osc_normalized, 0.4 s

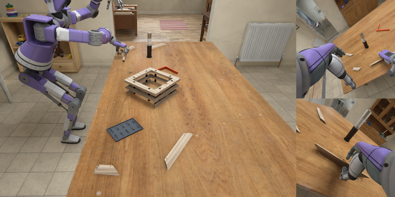R 541 143 28, 14 -1 -99, 99 -2 14, 18, tips 17 23 106, 17 68 108, 6 44 74, -10 40 66. L 468 342 365, 0 0 -100, -100 0 0, 96, tips 15 12 123, 21 -106 124, 4 -106 125, -13 -107 122. Base. Camera 727 -1441 638, 1 83 -56, 100 -1 1

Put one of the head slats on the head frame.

[-0.053, 0.009, -0.041, 0.000, 0.000, 0.000, 0.65, -0.001, 0.009, -0.003, -0.007, 0.021, 0.005, 0.000, 0.000, 0.011, 0.000, 0.000, 0.011, 0.000, 0.000, 0.000, 0.000, 0.000, 0.000, -1.00, 0.000, 0.000, 0.000, 0.000, 0.000, 0.000, 0.000, 0.000, 0.000, 0.000, 0.000, 0.000, 0.000, 0.000, 0.000]
